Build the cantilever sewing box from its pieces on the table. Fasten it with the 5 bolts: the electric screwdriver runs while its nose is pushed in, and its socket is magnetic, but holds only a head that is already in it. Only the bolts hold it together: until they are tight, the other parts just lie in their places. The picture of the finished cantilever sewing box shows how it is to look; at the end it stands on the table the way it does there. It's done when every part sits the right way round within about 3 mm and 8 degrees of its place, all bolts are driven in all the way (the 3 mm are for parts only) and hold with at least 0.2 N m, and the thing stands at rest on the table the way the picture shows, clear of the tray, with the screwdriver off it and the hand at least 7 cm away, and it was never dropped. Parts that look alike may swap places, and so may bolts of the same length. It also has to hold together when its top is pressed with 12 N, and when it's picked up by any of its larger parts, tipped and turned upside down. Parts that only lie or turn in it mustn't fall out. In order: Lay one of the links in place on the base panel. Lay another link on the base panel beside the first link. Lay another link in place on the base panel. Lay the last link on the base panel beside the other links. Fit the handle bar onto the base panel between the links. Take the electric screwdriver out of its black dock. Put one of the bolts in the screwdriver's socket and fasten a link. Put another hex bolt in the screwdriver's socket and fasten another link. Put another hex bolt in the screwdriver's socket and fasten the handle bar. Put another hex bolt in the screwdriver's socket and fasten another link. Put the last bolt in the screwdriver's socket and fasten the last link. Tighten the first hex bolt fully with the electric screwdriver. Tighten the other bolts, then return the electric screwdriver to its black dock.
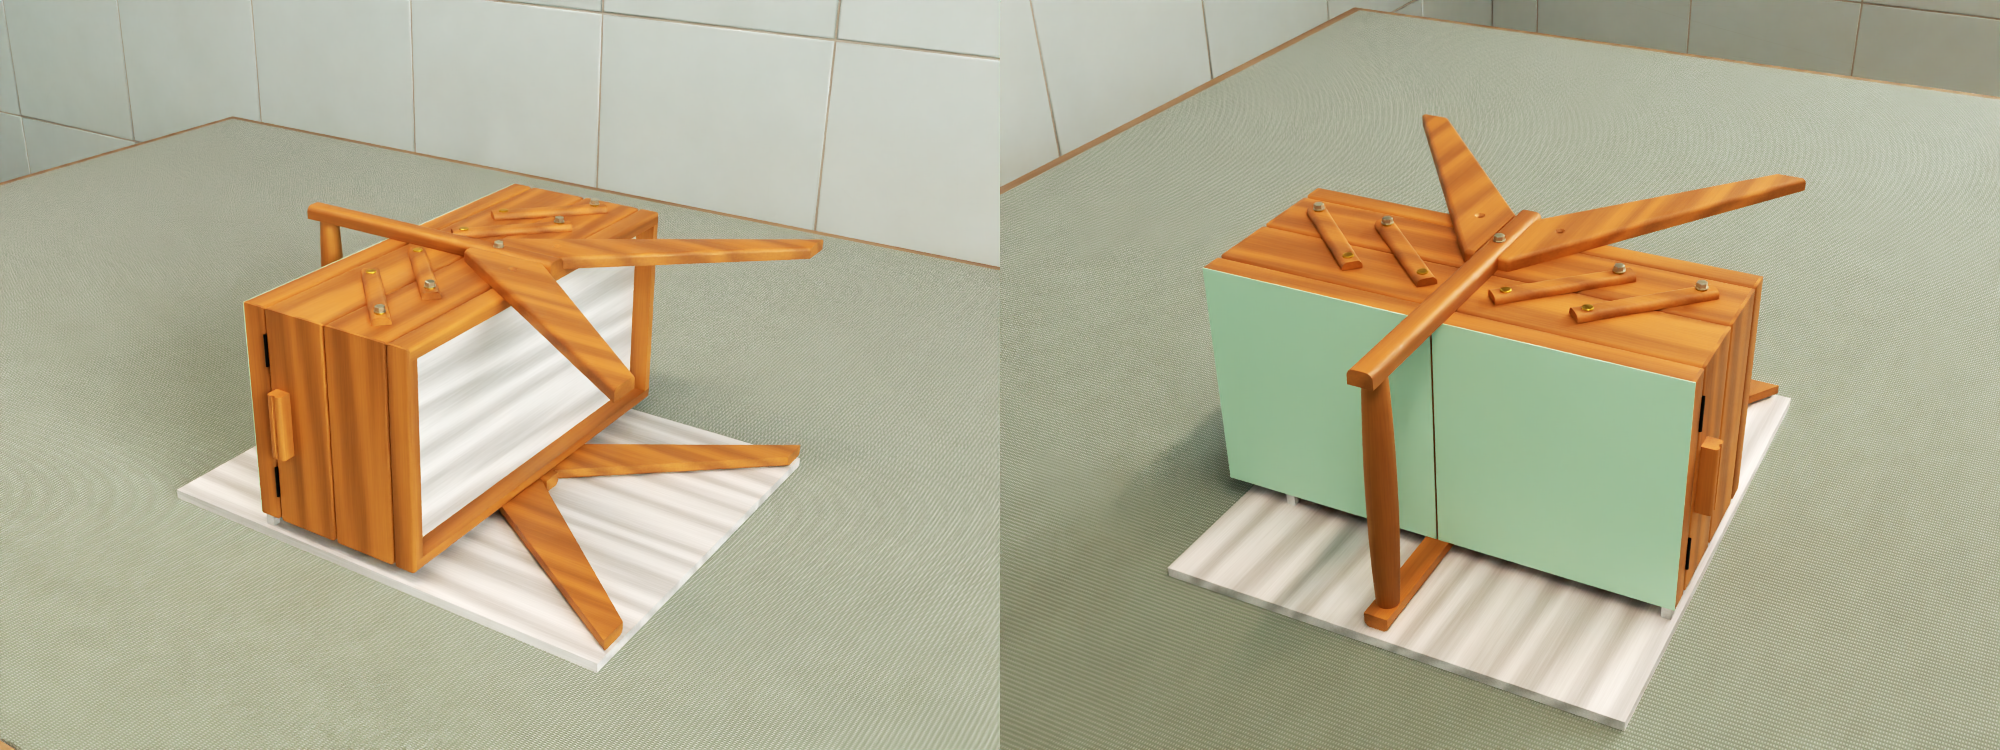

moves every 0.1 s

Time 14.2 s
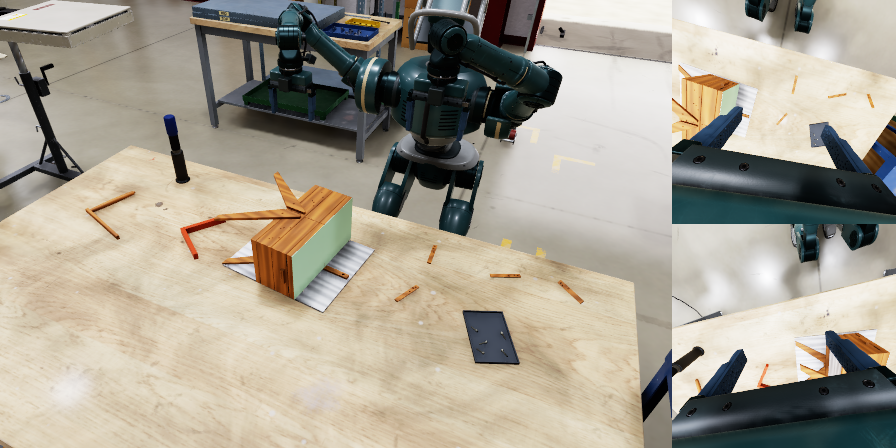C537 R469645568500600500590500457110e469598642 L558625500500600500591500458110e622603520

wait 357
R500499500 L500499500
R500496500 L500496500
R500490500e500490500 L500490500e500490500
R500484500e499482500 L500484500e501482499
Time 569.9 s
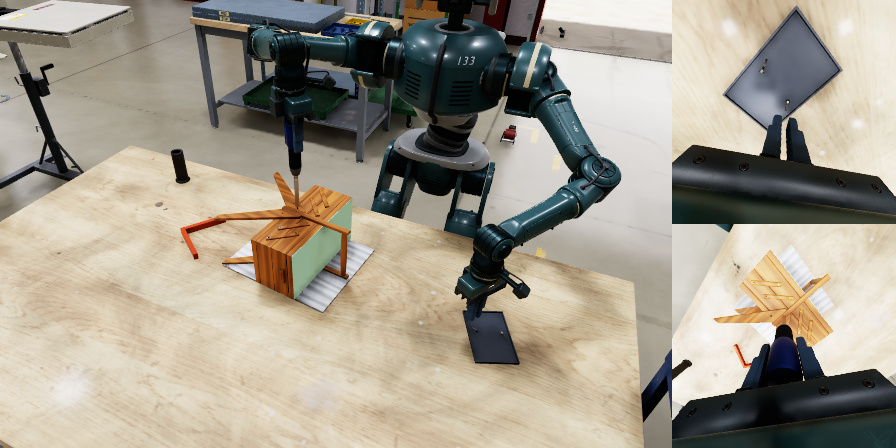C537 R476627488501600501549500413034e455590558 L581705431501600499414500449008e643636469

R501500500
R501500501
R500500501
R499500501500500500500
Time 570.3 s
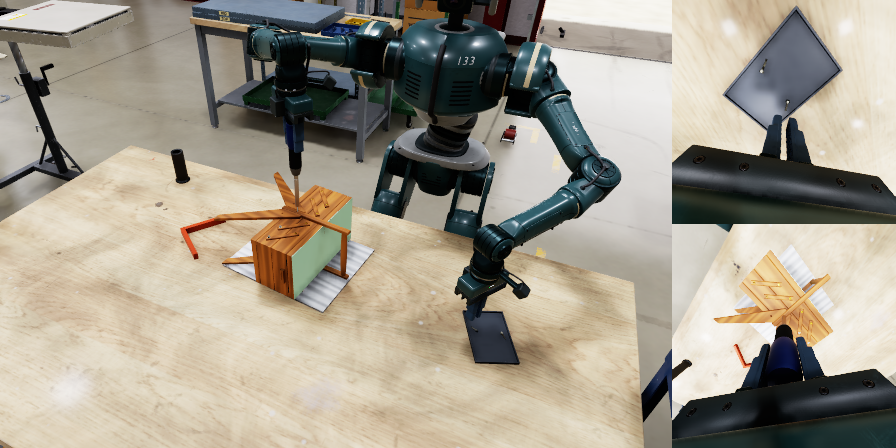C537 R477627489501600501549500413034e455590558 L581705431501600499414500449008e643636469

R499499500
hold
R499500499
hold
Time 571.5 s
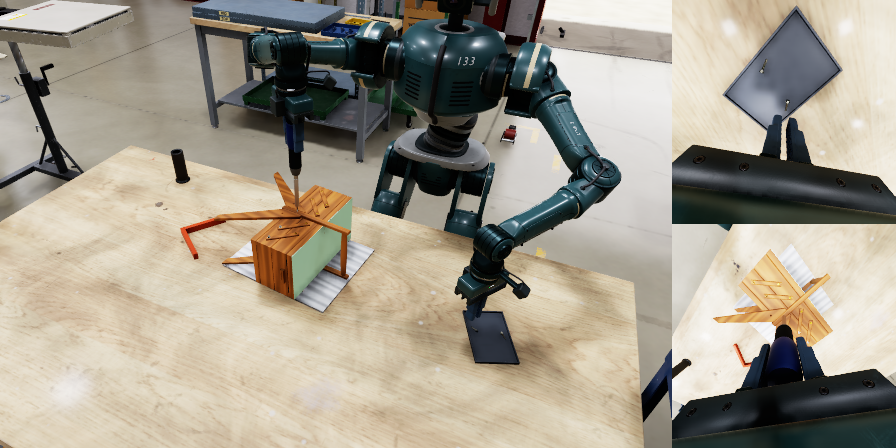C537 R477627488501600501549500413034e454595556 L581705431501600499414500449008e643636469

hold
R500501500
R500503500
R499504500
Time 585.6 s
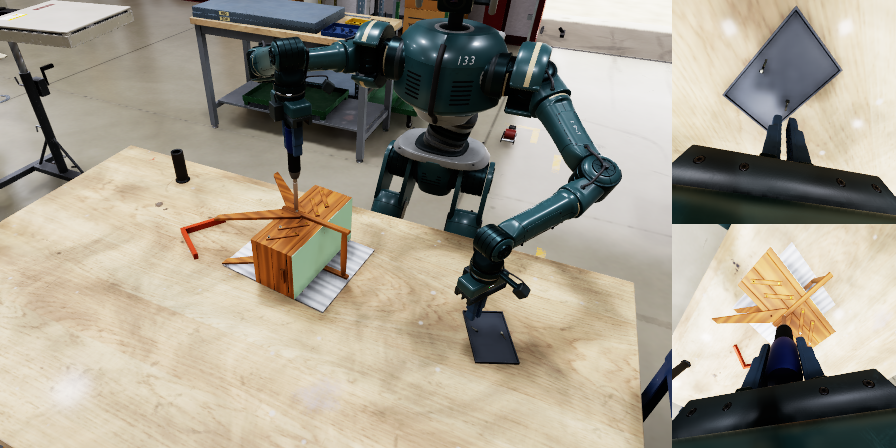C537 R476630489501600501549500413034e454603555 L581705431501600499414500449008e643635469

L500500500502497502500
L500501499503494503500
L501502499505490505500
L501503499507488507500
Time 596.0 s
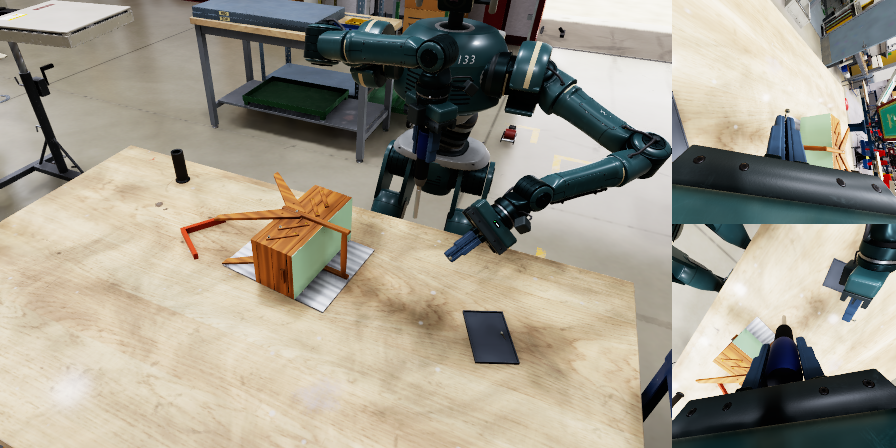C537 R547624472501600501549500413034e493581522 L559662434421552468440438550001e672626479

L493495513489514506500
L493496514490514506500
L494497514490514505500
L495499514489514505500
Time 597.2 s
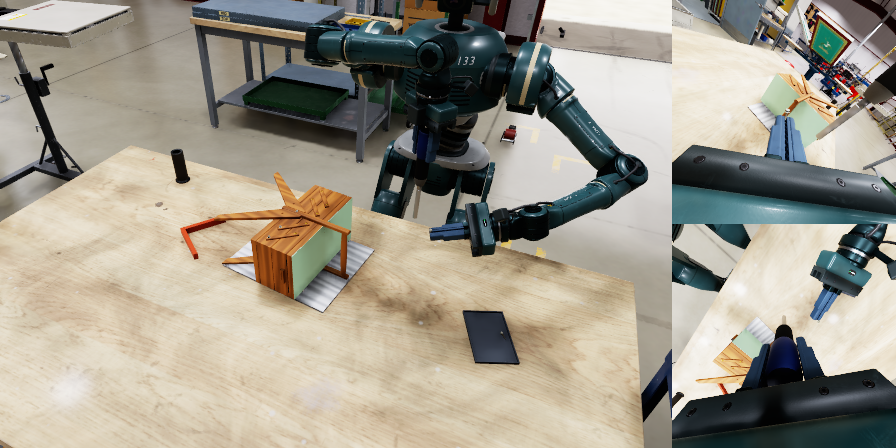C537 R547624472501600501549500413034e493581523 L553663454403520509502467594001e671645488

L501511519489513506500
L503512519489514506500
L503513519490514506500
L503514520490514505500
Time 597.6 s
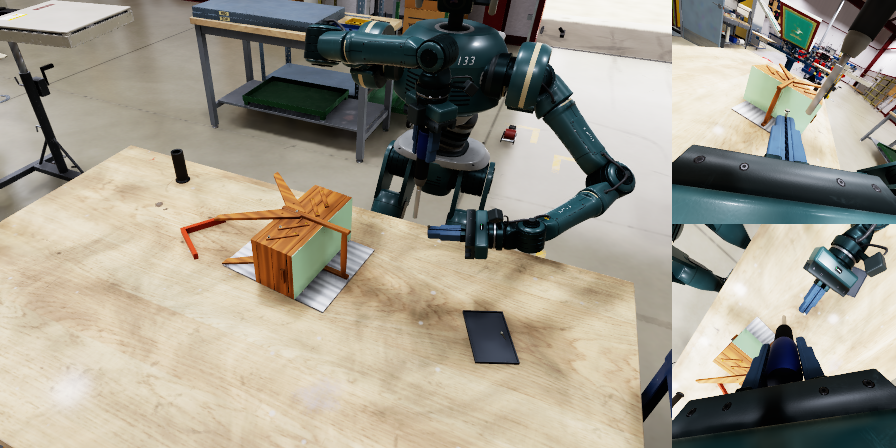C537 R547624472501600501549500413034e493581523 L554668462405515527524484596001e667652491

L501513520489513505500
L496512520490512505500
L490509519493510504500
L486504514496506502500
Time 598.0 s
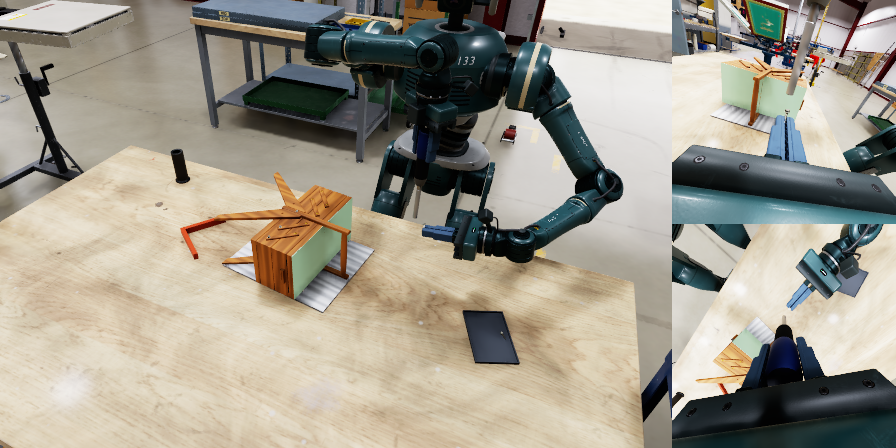C537 R547624472501600501549500413034e493581523 L552673471410512542542499591001e663657492

L486501509
L492500505
hold
hold
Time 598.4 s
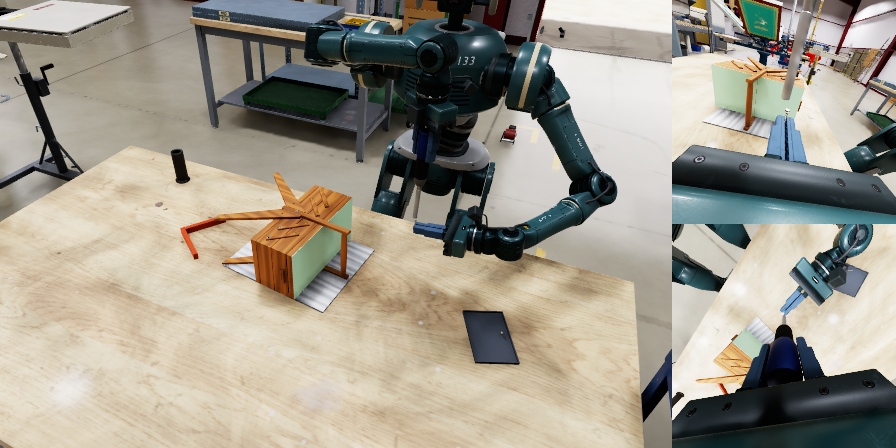C537 R547624472501600501549500413034e493581523 L549674473411513543543501590001e660658491

hold
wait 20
R503501502
R505503504
R504505503
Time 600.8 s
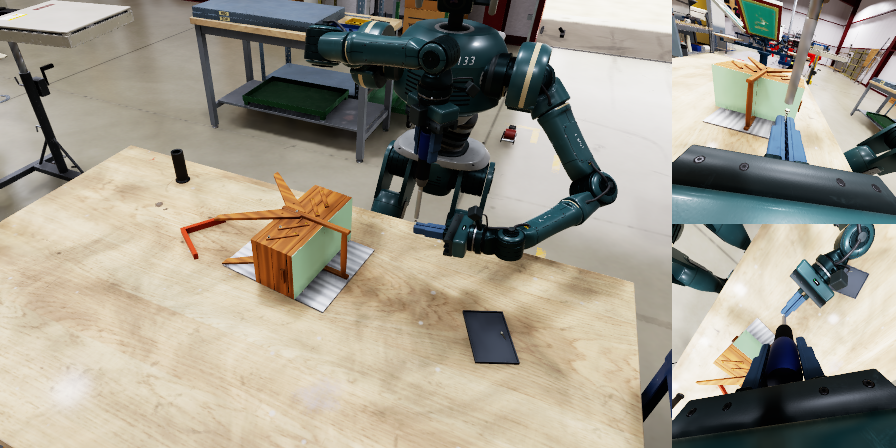C537 R549624473501600501549500413034e494581522 L549674473411513543543501590001e660658491

R501505501
R499504500
R499503500
hold
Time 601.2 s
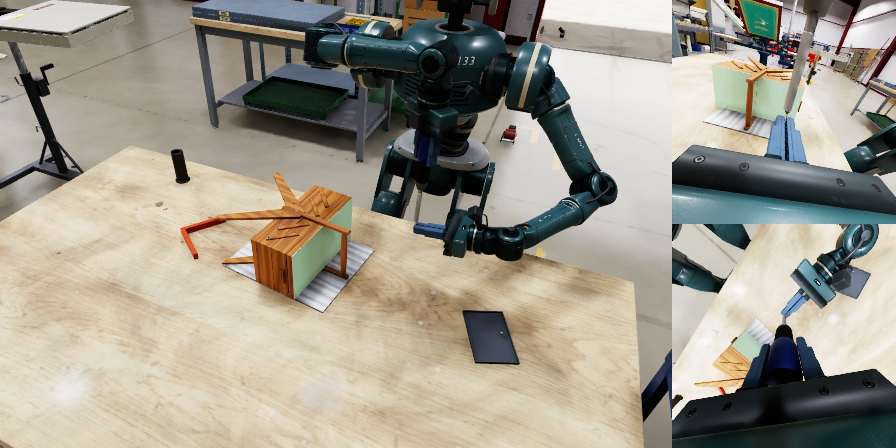C537 R549627473501600501549500413034e493582522 L549674473411513543543501590001e660658491

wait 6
R500500501
R500500502
hold
R499501500
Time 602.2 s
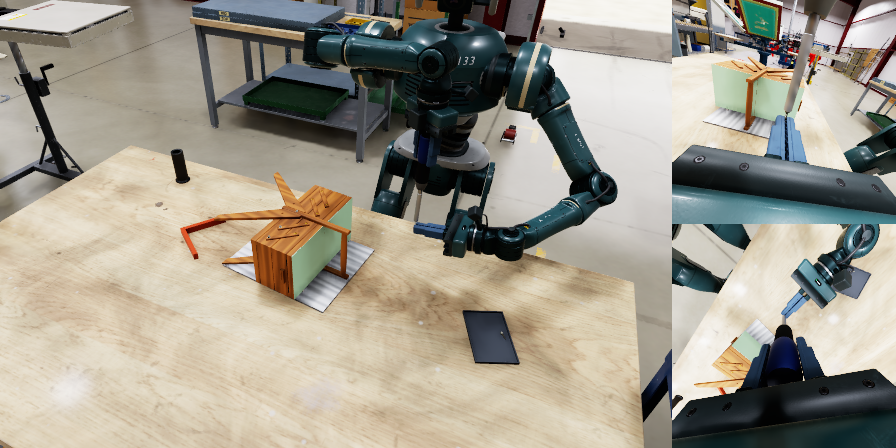C537 R549627474501600501549500413034e493582522 L549674473411513543543501590001e660658491

R499501499
R499501498
R501501499
R502500500
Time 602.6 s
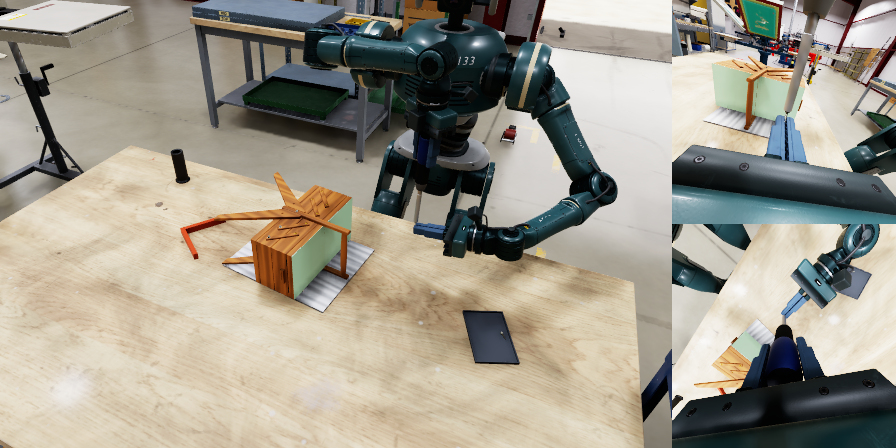C537 R548627473501600501549501413034e493583522 L549674473411513543543500590001e660658491

R502500501 L500498500
R501500502
R500500502
R499500501500501499500
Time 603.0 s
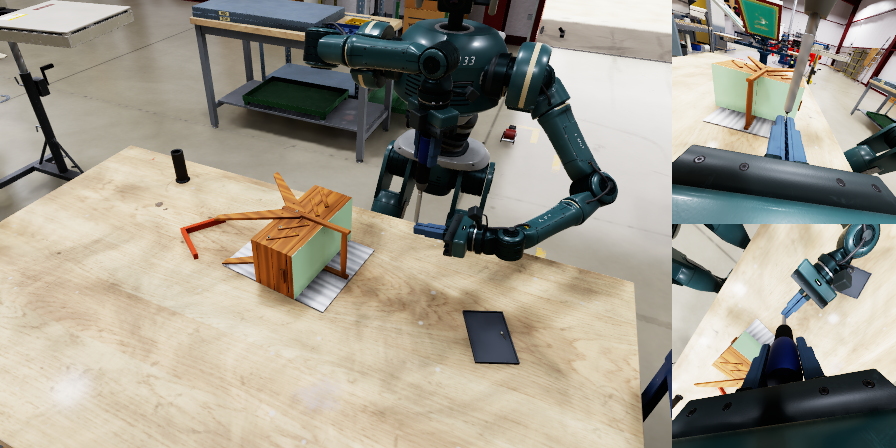C537 R549627474500600500549500413034e493582522 L549674473411513543543501590001e660658491

R499500500500508499500
R500500499500516500500
R500500500500519500500
R500500500500519500500
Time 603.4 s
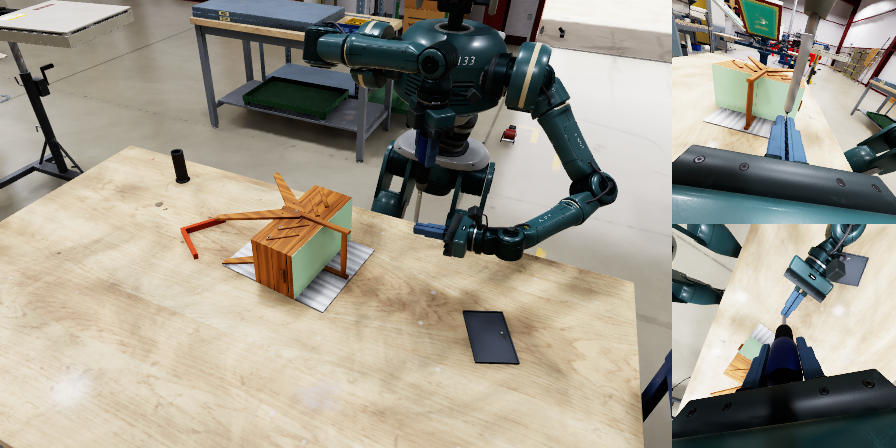C537 R549627474501600500531500405034e493582523 L549674473411513543543501590001e660658491

R500500500500519500500
R500500500500519500500
R500500500500519500500
R500500500500519500500
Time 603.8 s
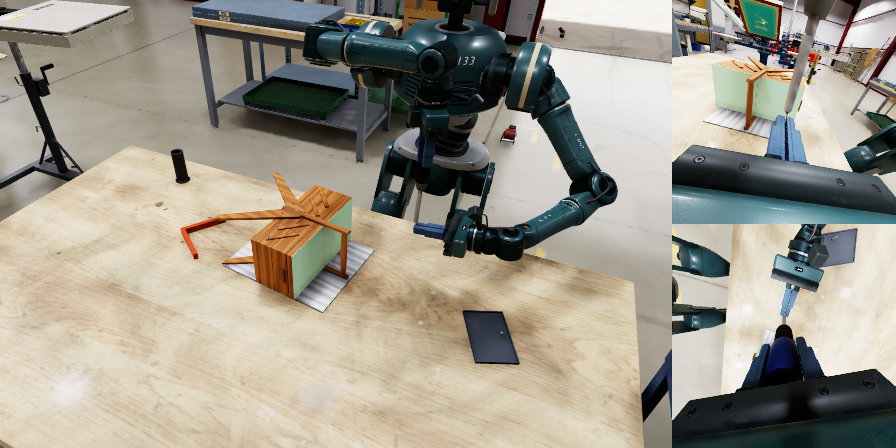C537 R549627474501600500502500400034e493581523 L548673473411513543543501590001e660658491

R500499500500519500500
R500500501500519500500
R500500501500519500500
R500500500500519500500
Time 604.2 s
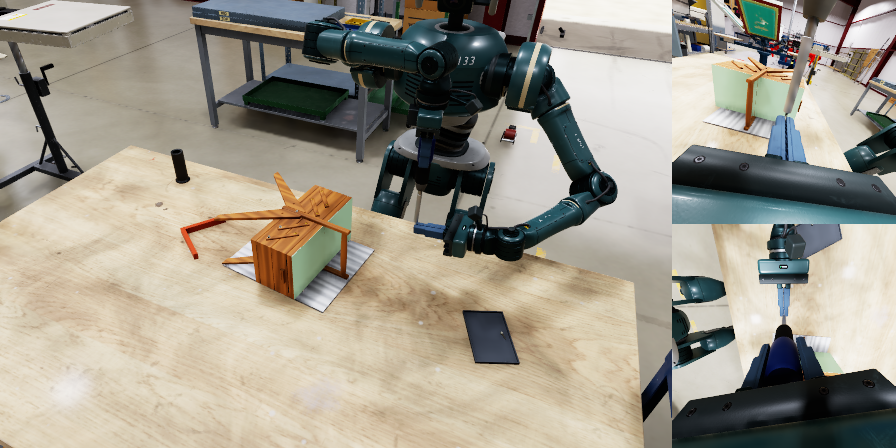C537 R549628474501600500473500404034e493580523 L549674473411513543543501590001e660658491

R500500500500518500500
R500501500500518500500
R500501500500519500500
R500501500500517500500
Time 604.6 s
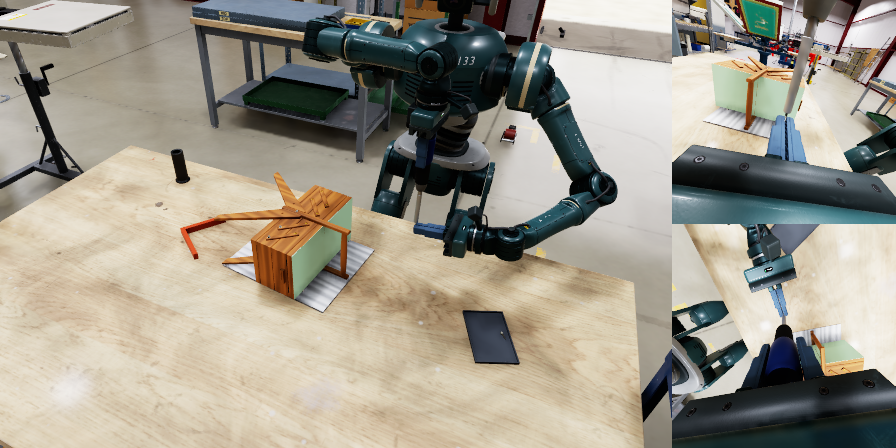C537 R549628474501600500450500413034e493578524 L549674473411513543543500590001e660658491

R500501500500510500500
hold
hold
hold
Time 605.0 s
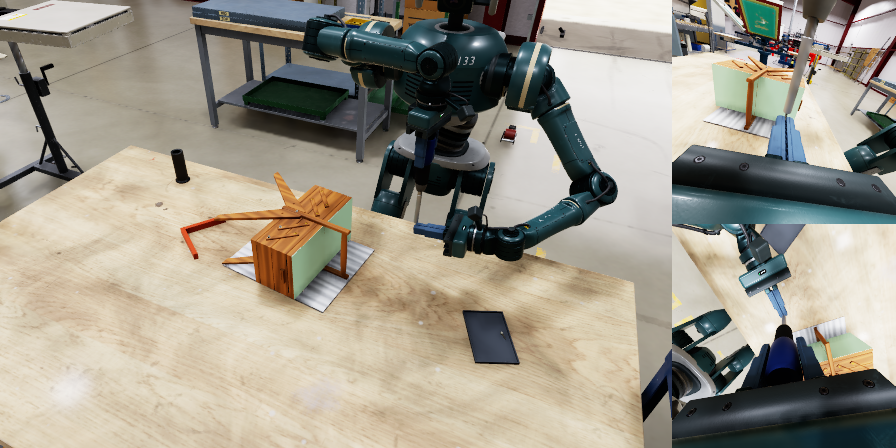C537 R549628474501600500439500421034e493578524 L549674473411513543543500590001e660658491

Re497520493
hold
R500501500
hold
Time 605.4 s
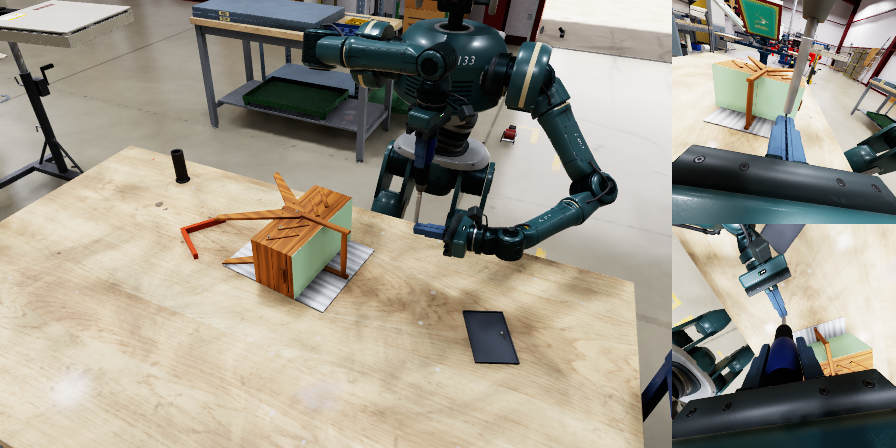C537 R549628474501600500439500421034e492583522 L549674473411513543543501590001e660658491

hold
hold
R500500500500500500500
hold
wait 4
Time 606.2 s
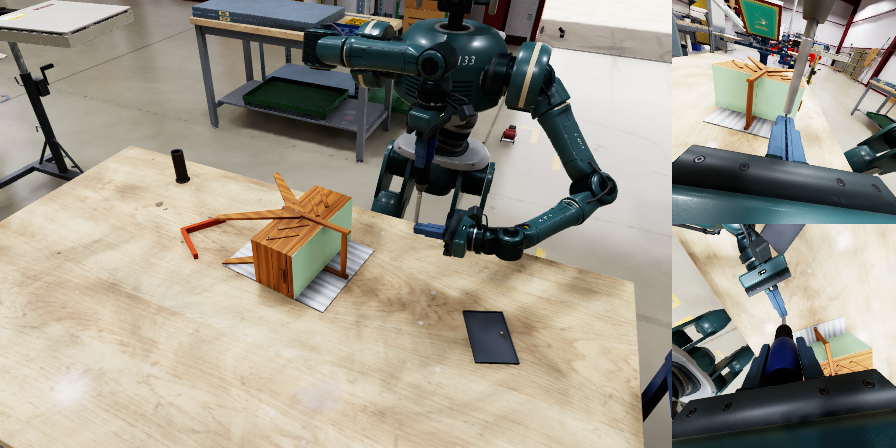C537 R549628474501600499439500421034e492583522 L549674473411513543543501590001e660658491

hold
hold
hold
hold
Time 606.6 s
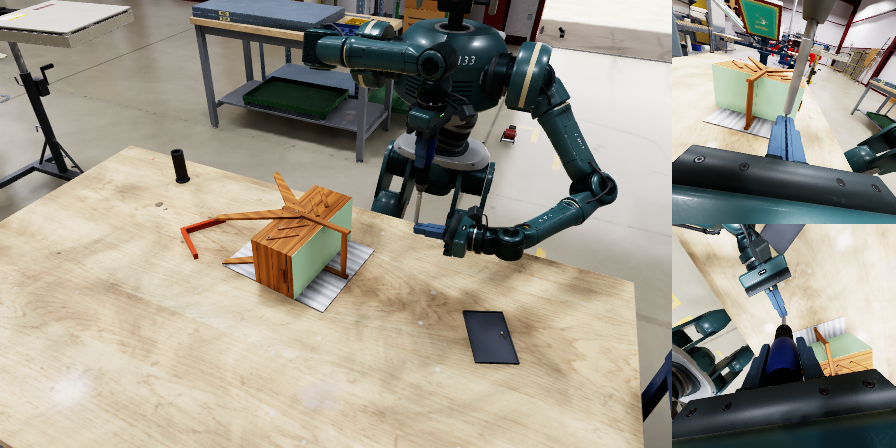C537 R549628474501600499439500421034e492583522 L549674473411513543543501590001e660658491

hold
hold
hold
hold
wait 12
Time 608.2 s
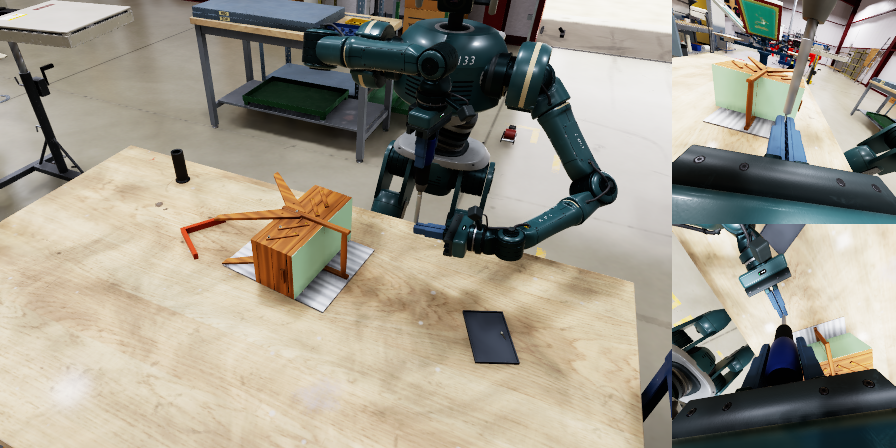C537 R549628474501600500439500421034e492583522 L549674473411513543543501590001e660658491

L500500500500500500515
L500500500500500500508
hold
hold
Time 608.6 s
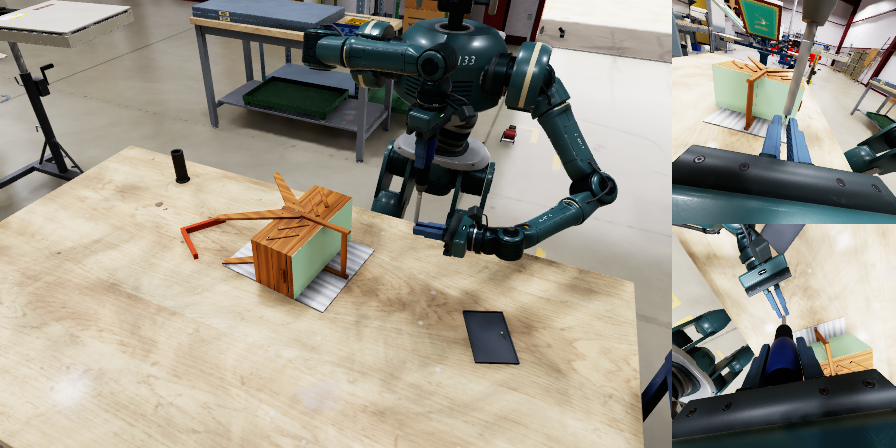C537 R549628474501600500439500421034e492583522 L548674473411513543543501590009e660658491

L505500498
L514499494
R496498502500498500500 L522501488498501498500
R489497505500495500500 L525505484494504495500
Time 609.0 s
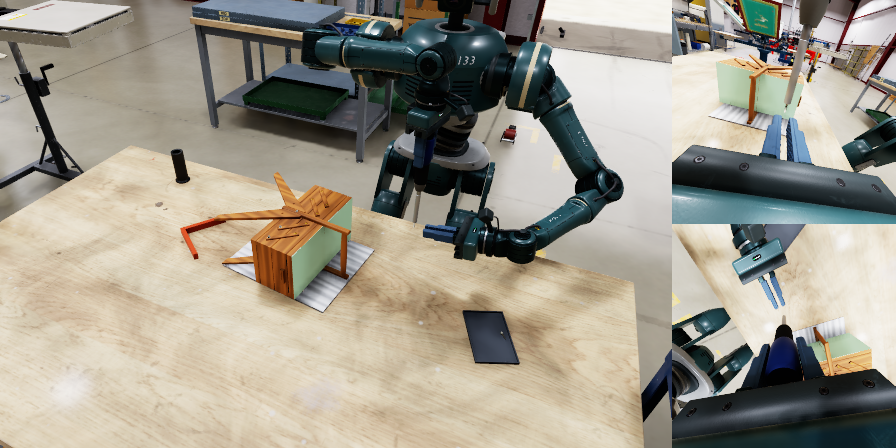C537 R548628475501600500441500419034e492583523 L556674470411516544545502589009e663656491

R480497509500490500500 L522508481490506492500
R473496512500486500500 L517509480488507490500
R468495514500484500500 L515511481488507489500
R466495516500482500500 L515512482488507489500
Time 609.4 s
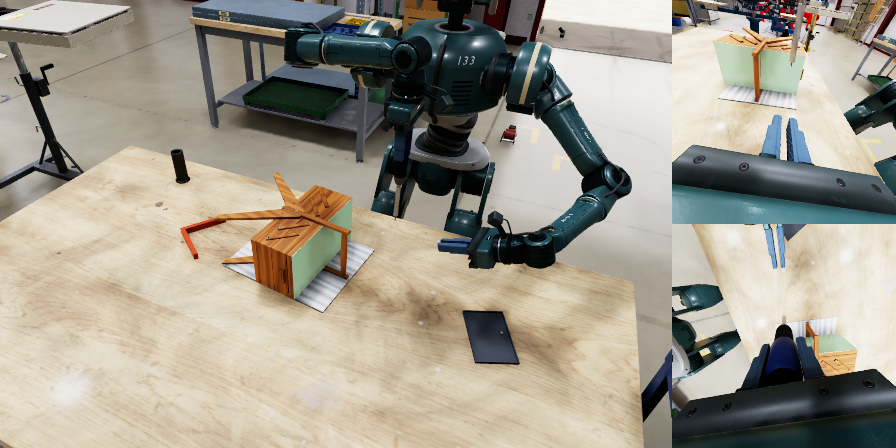C537 R535626480501600499460500408034e481584528 L563678461420537548554509583009e663650486

R466496517500482500500 L516512483488507489500
R466496517501482500500 L516510483487507489500
R466495517501482500500 L515510483487507489500
R467495516500482500500 L515511482488507489500
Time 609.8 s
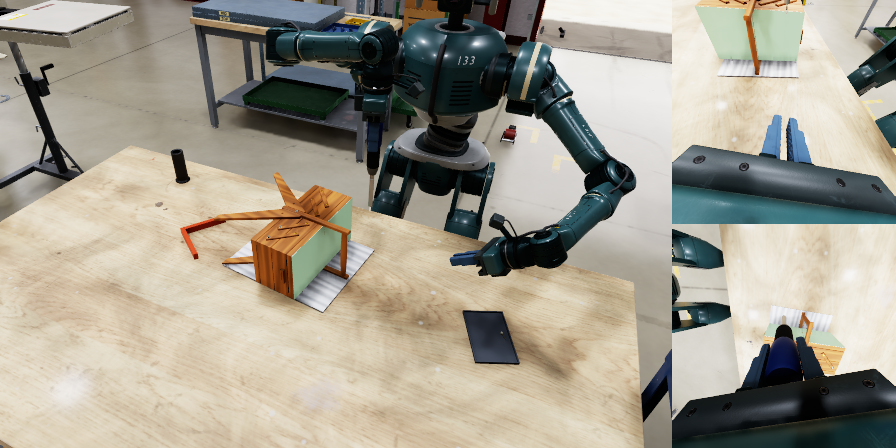C537 R520625487501600500487500401034e469586538 L570683453433558547565515575009e661645481

R466495515500483500500 L516511482488507489500
R466495514500483500500e481496526 L516510481488507489500
R466496514500482501500e483493528 L516510481488507489500
R466497514500482501500 L515510481488507489500
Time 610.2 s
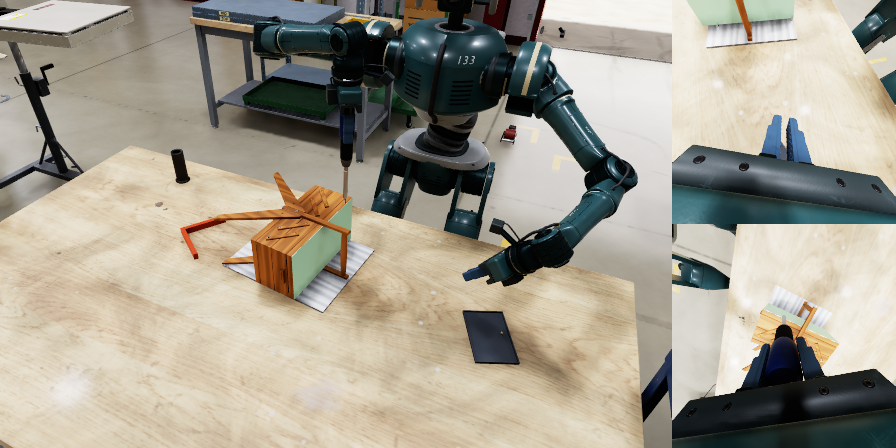C537 R505623494501600500515500401034e460586549 L578688445449576541575515564009e658640477

R466497514501482500500 L515510480487507489500
R467496515501482500500 L516509479487507489500
R469496516500482500500e488500527 L517510480488507489500
R470496516500483500500e490495529 L518511481488507489500
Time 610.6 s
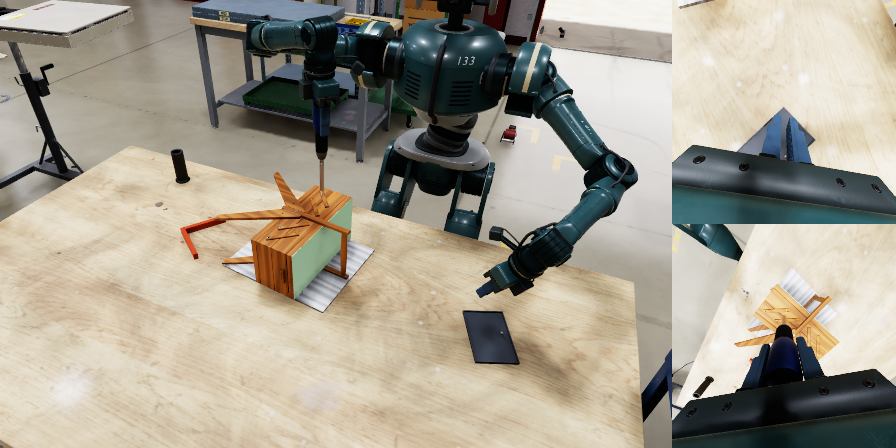C537 R490622500501600500541500409034e454588561 L585692436467590530584513553009e655637474

R477501512500487500500 L517510480488507489500
R488510506500493500500 L517509480487507489500
R496512502 L517509480487507489500
R499505501 L518507479488507489500
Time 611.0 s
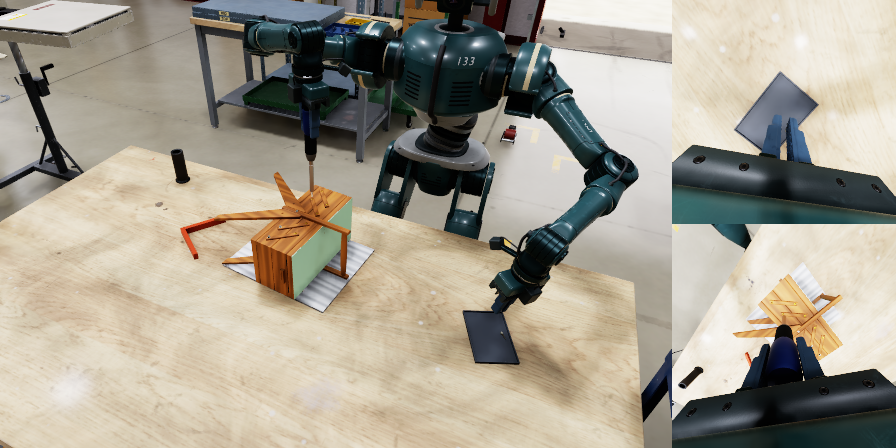C537 R485626503501600501549500413034e451590567 L593696427486598514591507541009e654635472

R500500500 L516508480488507490500
L514509480488506490500
L510512485491505492500
L505516492
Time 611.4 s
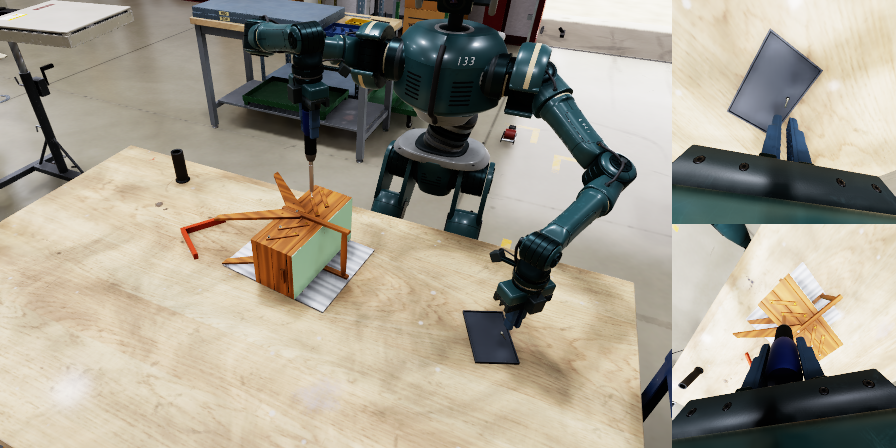C537 R485626503501600501549500413034e451590567 L598701419499600501595501532009e652634471

L502514497499501499500
L501507499
hold
hold
hold
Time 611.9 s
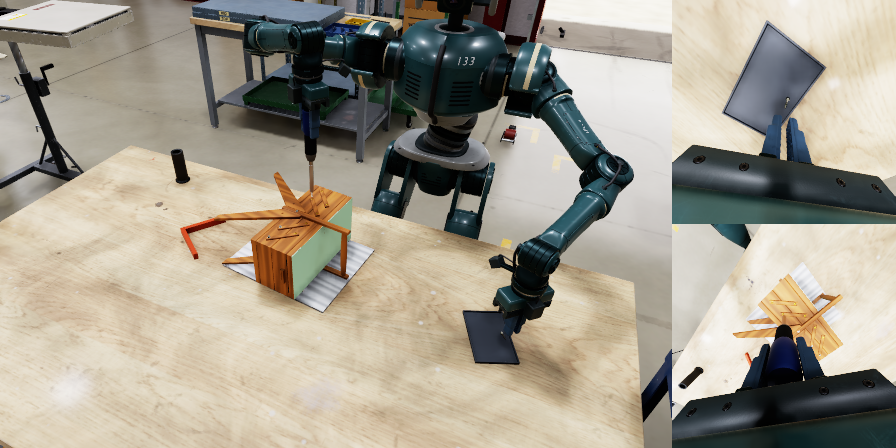C537 R485626503501600501549500413034e451590567 L598704419500600500595500532009e651635471

hold
hold
hold
hold
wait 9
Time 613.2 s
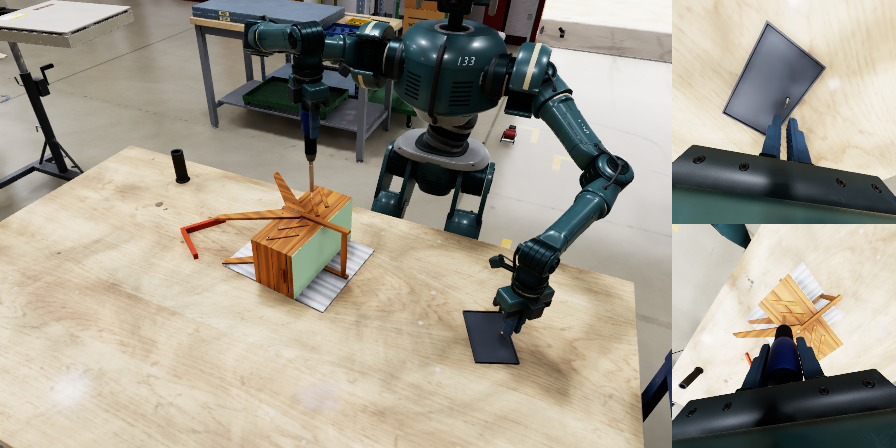C537 R485626503501600501549500413034e451590567 L598704419500600500595500532009e651635471

hold
R501500501
R502503502
R502504502
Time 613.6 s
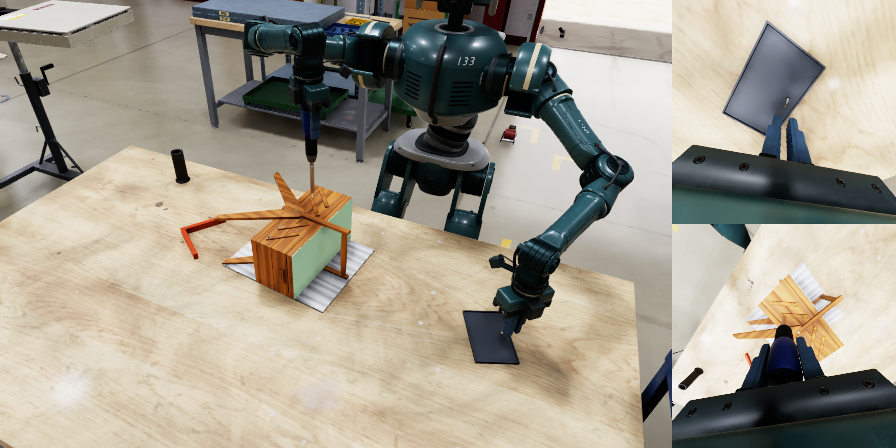C537 R485627503501600501549500413034e451590567 L598704419500600500595500532009e651635471

R501504502
R500503501
hold
R500500500
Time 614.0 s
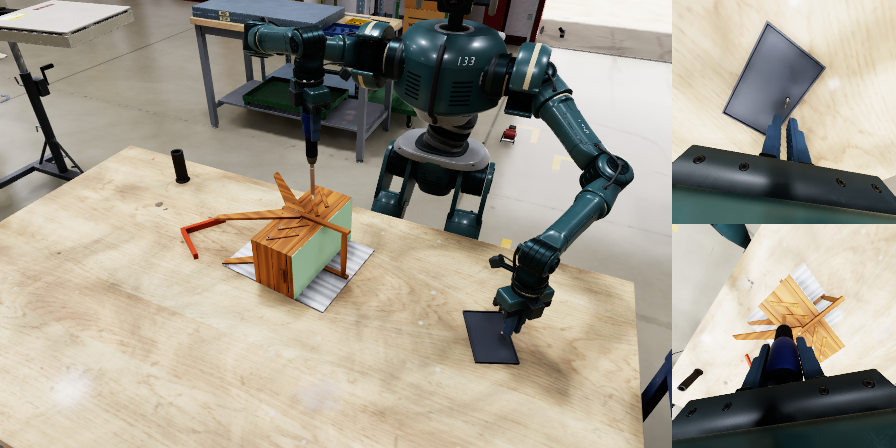C537 R486628504501600501549500413034e451591567 L598704419500600500595500532009e651635471

R500500499500499501500
R500501499
hold
R500500500
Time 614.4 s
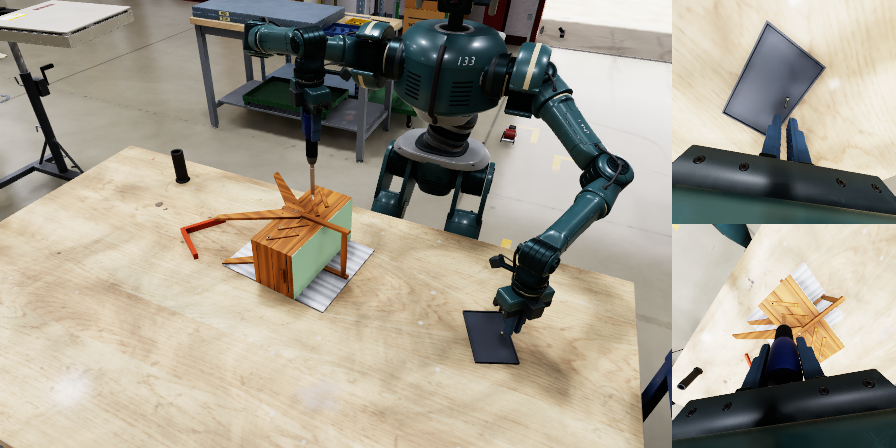C537 R486628503501600501550500413034e451591567 L598704419500600500595500532009e651635471

R501500501
R500500501
R499500501
hold
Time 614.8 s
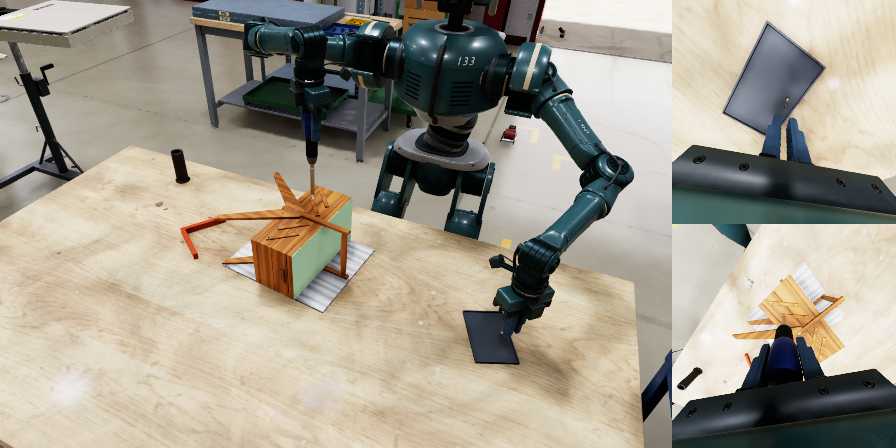C537 R486628504501600500550500413034e451591567 L598704419500600500595500532009e651636471

R499499500
R499500499
hold
hold
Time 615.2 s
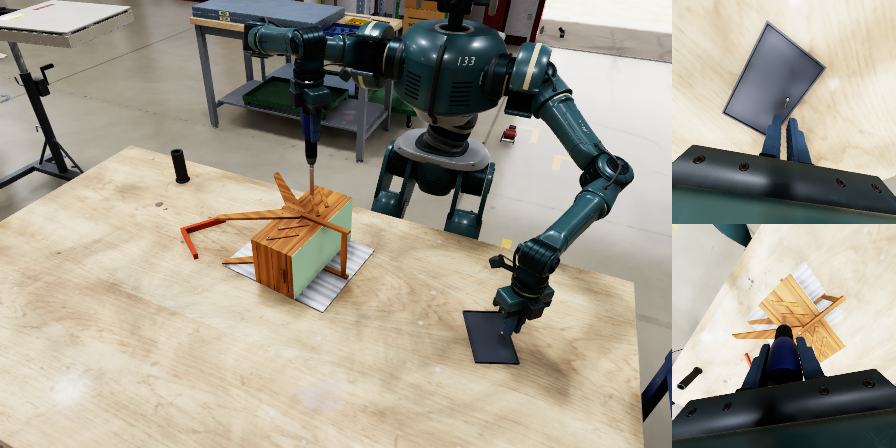C537 R485629503500600501550500413034e451591567 L598704419500600500595500532009e651636471

R501499500
hold
hold
hold
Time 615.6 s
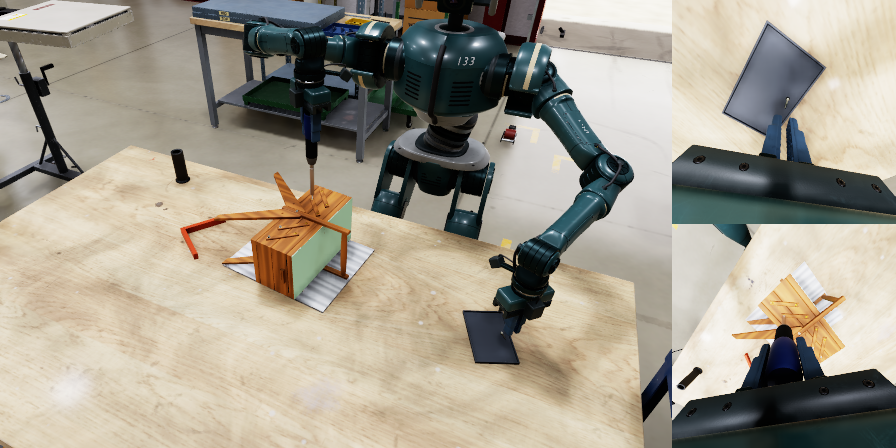C537 R486629503500600501550500413034e451591567 L598704419500600500595500532009e651635471

hold
hold
Re498535488
hold
